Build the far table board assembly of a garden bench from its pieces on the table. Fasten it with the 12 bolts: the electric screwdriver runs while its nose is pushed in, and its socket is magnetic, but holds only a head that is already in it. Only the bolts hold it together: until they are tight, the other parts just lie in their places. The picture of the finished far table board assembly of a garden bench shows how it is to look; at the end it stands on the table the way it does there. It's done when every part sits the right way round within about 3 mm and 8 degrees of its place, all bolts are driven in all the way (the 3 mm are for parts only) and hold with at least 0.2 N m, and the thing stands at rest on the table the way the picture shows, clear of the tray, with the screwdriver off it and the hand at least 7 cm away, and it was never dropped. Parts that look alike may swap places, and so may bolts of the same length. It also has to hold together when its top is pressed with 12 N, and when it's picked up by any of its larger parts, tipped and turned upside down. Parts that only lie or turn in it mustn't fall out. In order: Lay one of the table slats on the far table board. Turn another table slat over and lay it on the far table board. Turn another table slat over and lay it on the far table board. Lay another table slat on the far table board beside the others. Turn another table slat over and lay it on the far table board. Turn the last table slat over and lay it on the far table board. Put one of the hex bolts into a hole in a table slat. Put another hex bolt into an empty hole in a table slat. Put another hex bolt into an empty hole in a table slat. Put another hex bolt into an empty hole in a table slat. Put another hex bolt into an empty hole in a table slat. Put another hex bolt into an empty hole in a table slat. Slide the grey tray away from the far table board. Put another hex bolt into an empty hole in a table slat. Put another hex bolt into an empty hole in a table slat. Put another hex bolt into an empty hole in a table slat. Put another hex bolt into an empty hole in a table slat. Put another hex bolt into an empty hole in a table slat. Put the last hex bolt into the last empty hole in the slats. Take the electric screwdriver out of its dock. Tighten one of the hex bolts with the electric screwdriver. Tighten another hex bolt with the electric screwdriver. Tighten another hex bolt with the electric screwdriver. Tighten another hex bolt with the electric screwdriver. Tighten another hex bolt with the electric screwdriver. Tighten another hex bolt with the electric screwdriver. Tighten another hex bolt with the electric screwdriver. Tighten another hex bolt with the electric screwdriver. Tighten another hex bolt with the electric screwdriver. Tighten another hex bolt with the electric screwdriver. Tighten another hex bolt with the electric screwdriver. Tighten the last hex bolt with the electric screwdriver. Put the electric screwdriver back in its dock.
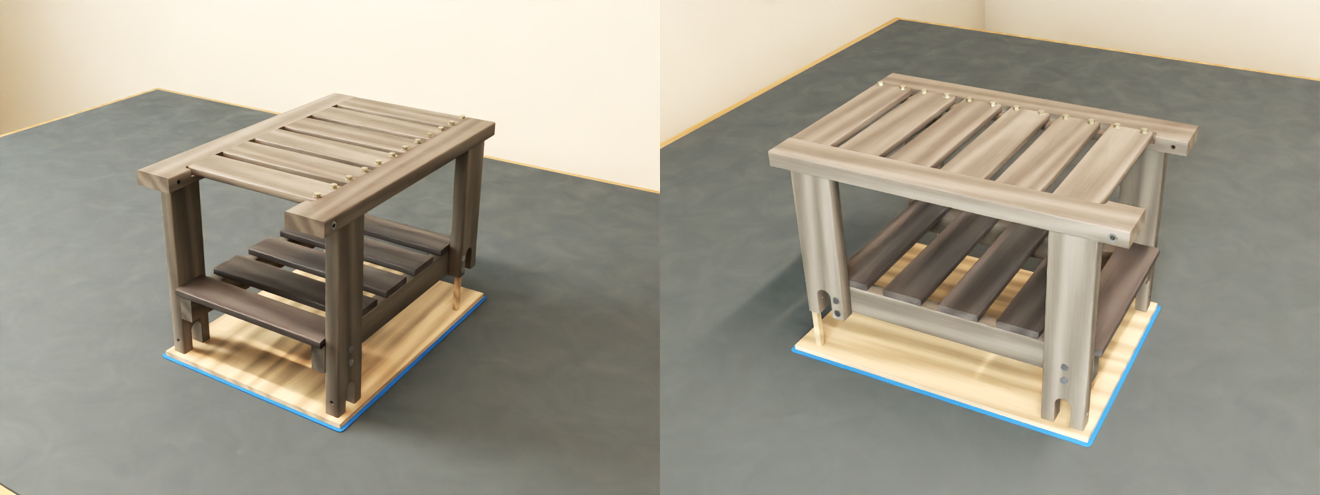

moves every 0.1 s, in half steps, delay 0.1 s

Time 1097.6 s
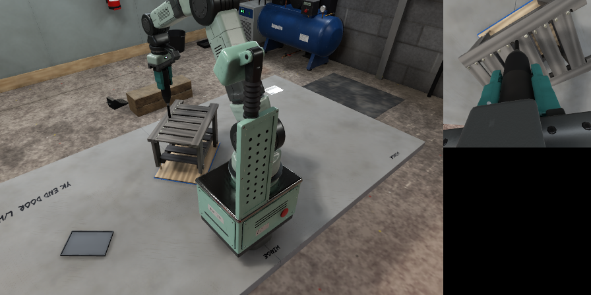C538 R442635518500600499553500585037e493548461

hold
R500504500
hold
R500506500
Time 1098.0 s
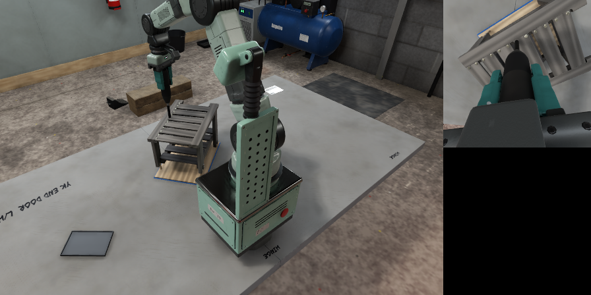C538 R442635518500600499553500585037e493548461

R500506500
R500508500
R500508500
R501508502
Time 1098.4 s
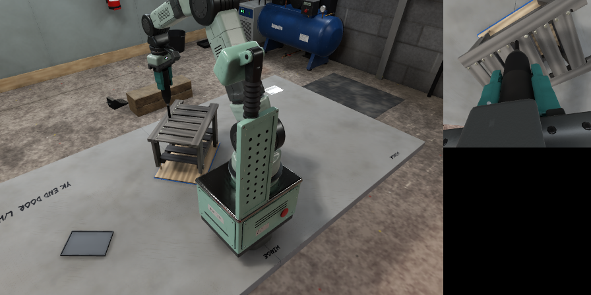C538 R442635518500600500553500585037e492548461

hold
R500508500
hold
hold
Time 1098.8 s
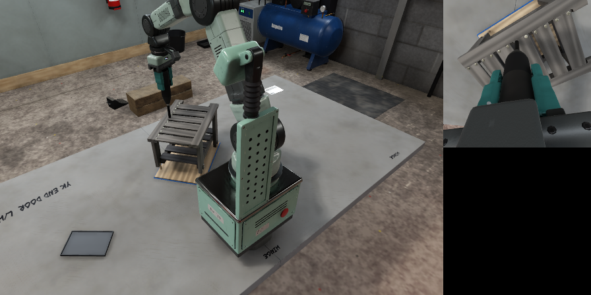C538 R442636518500600500553500585037e492548462

hold
hold
hold
hold
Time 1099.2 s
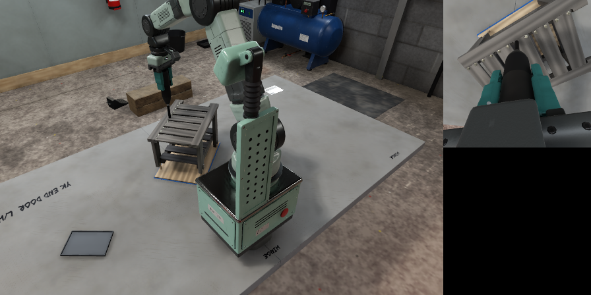C538 R442636518500600500553500585037e492548462

hold
R501508502
hold
hold
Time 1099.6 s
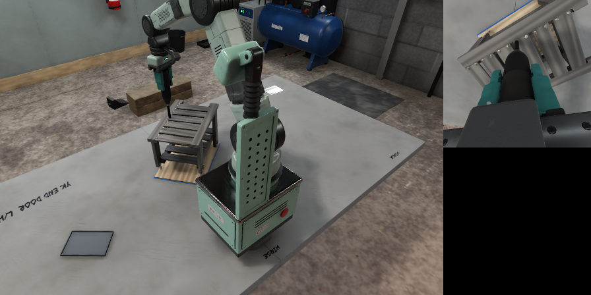C538 R442636518500600499553500585037e492548462

R500506500
hold
hold
hold
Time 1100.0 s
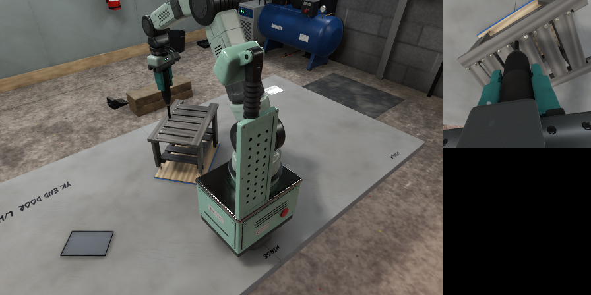C538 R442636518500600499553500585037e492549462

hold
hold
hold
hold
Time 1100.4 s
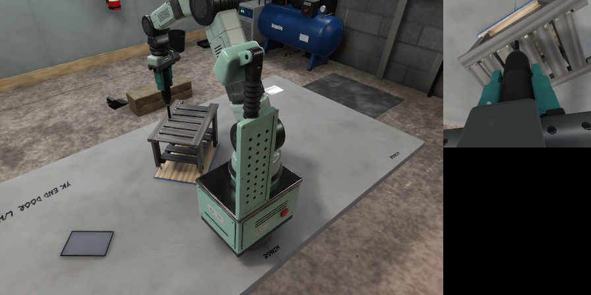C538 R442636518500600499553500585037e492549462

hold
hold
hold
hold
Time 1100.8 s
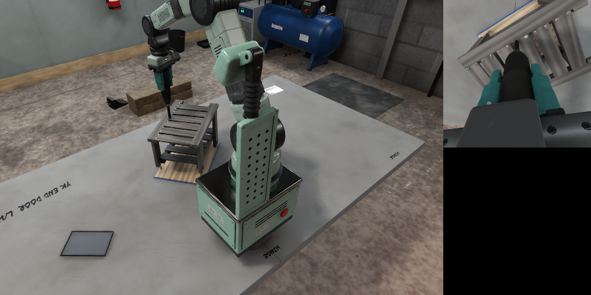C538 R442636518500600499553500585037e492549462

R500506500
hold
hold
hold
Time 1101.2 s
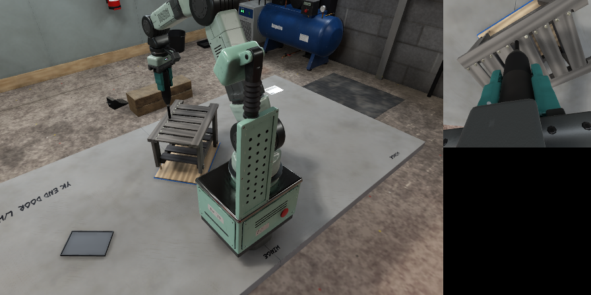C538 R442636518500600500553500585037e492549462

R500506500
hold
hold
R501506502
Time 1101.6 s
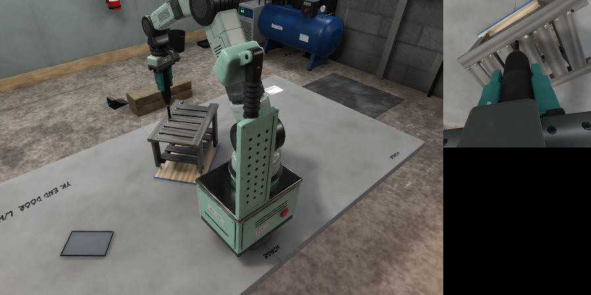C538 R442636518500600500553500585037e492549462

hold
R500506500
R500506500
hold
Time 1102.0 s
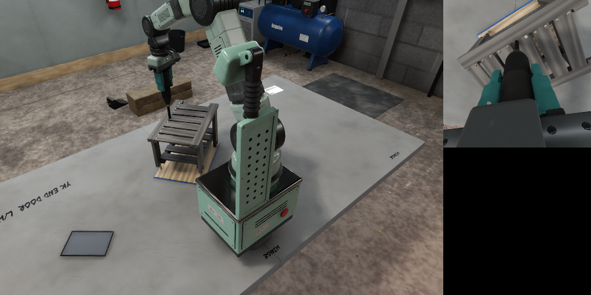C538 R442636518500600500553500585037e492549462

hold
hold
R500506500
hold
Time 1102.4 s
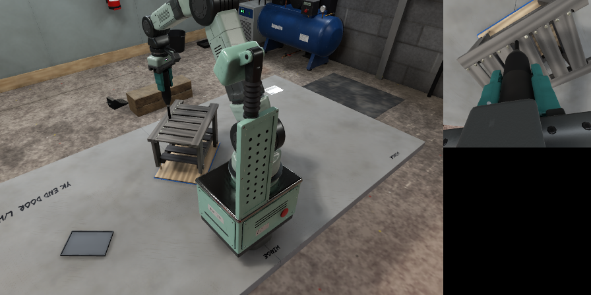C538 R442636518500600499553500585037e492549462

hold
R500506500
hold
hold
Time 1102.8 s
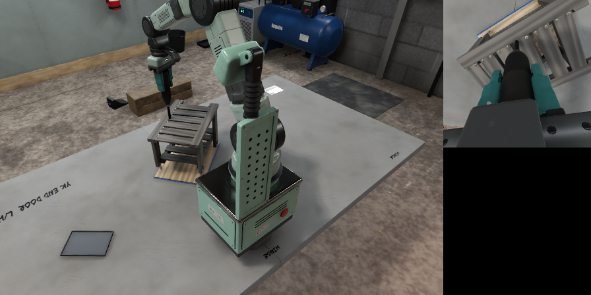C538 R442637518500600500553500585037e492549462

R501506502
hold
hold
R500506500
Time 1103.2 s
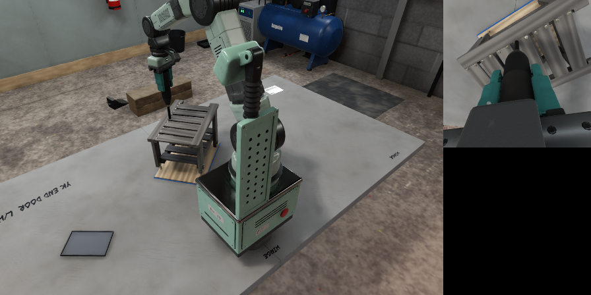C538 R442637518500600499553500585037e492549462

hold
R500508500
hold
hold
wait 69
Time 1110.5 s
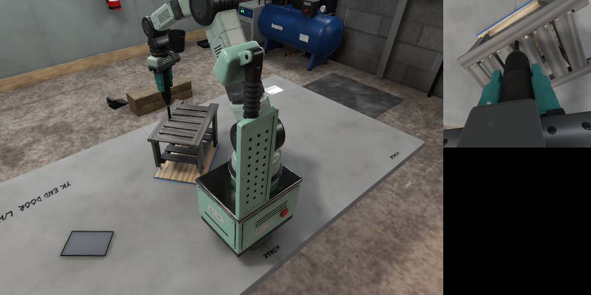C538 R442637518500600500553500585037e492549462

hold
hold
hold
hold
